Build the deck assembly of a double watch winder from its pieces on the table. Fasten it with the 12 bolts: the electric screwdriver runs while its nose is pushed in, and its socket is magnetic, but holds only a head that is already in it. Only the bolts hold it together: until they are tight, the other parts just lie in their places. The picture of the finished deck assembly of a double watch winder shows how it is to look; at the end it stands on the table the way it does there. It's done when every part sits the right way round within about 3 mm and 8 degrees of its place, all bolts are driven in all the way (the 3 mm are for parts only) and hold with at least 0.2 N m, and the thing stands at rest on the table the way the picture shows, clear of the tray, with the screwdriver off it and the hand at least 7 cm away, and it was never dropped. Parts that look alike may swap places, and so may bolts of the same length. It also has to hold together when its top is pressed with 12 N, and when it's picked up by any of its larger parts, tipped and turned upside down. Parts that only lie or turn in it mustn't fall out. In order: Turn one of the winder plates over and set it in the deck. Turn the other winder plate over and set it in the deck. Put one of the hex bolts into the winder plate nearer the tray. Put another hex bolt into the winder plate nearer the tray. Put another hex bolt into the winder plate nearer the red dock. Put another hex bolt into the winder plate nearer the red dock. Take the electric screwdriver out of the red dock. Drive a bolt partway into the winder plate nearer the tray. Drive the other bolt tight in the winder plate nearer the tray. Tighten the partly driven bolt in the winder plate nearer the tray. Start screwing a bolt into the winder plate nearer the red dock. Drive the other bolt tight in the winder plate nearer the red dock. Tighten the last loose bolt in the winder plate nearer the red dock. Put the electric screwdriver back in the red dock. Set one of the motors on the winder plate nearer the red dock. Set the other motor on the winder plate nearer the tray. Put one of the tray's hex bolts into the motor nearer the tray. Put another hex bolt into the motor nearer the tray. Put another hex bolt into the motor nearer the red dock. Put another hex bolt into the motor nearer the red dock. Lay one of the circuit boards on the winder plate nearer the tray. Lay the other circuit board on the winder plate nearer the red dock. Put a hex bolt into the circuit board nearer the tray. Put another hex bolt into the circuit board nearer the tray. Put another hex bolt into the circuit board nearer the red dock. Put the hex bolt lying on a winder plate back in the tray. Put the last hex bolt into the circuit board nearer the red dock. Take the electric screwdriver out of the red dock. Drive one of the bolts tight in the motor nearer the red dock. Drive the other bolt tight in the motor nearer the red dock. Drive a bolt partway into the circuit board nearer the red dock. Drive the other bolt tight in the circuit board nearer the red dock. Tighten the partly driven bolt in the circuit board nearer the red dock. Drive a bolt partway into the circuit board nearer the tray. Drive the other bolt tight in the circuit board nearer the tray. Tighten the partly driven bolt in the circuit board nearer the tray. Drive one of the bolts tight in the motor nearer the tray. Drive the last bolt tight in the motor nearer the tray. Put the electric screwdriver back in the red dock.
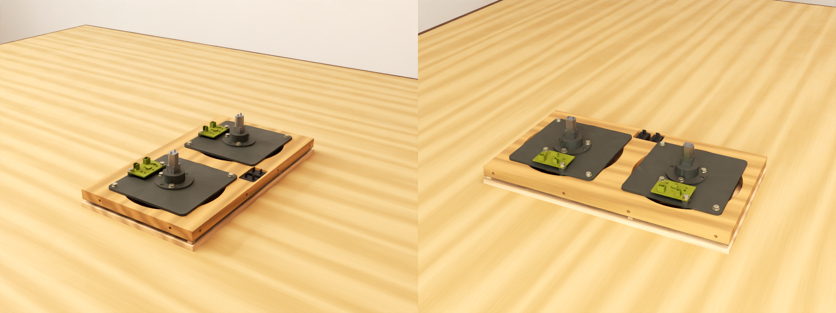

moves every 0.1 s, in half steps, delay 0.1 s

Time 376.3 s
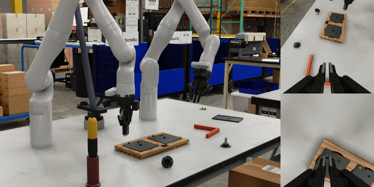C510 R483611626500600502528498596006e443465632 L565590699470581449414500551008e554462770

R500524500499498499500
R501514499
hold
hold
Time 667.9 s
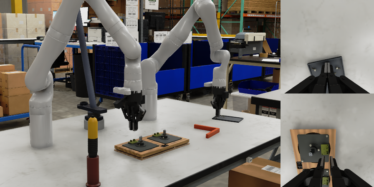C510 R492606636501600502430499572013e441464633 L608623771500600500569500573000e578479736

L494498500500500500514
L503494497500496500506
L513488493500492500509
L519490491500488500500
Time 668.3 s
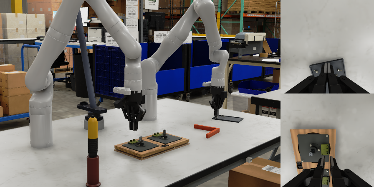C510 R492606636501600502430499572013e441464633 L607622771500600500567500574002e577479735

L517494489500486500500
L512500495500490500500
L504500499
hold
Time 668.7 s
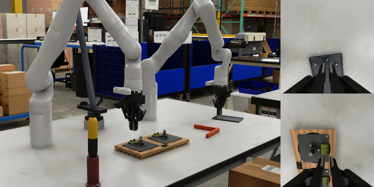C510 R492606636501600502430499572013e441464633 L610621770500600500561500579008e577480732

hold
hold
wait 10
L501500499500504500500
L501502499500510500500
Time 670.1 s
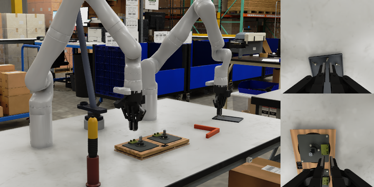C510 R492606636501600502430499572013e441464633 L610621770500600500562501578008e577480732

L497504500500518500500
L496508501500524500500
L496512501500524500500
L497512500500516500500
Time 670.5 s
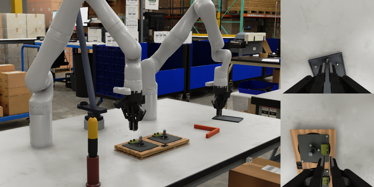C510 R492606636501600502430499572013e441464633 L610623770500600500573500568008e578480735

L497512500500508500500
L499508501
L500504500
L500502497
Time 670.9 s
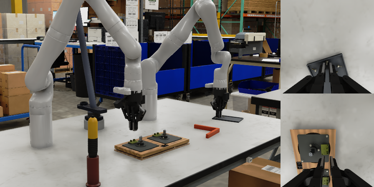C510 R492606636501600502430499572013e441464633 L610625770500600500576500565008e579480736

hold
hold
hold
L500502500500500500492
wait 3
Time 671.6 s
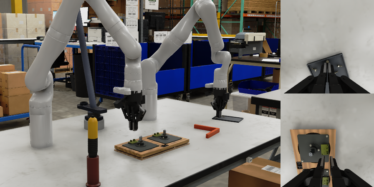C510 R492606636501600502430499572013e441464633 L610625769500600500576500565002e579480736

L500502500
hold
hold
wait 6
R506498503501506499500 L500498500
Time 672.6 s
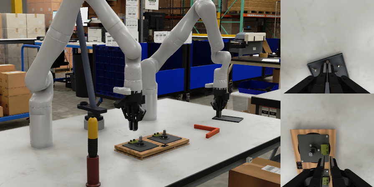C510 R492606636501600502430499572013e441464633 L610625769500600500576500565002e578480736

R511496509504516499500 L500492500
R525492518509532497500e504500510 L499476496500504500500
R534490528511546498500 L496462493499512501500
R544486533514554498500 L488458478496534501500
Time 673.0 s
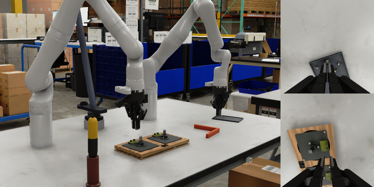C510 R497605640503600507448496585013e442464635 L609620769500600499578500562002e575477735

R546484531517558498500 L477462464493560504500
R543484528516554499500 L470470456490572504500e459462535
R537488525514548501500 L470478456489572502500
R534490525514544501500 L473482457487570501500
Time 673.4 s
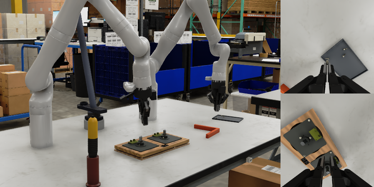C510 R506602646508598516486485598013e444465636 L603613760496600494598505518002e566470741

R533490521514542501500 L473482457487570498500
R532488522514540501500 L475482458487568498500
R533488521514540503500 L473482457487568498500
R532488522515540505500 L475484458486566497500
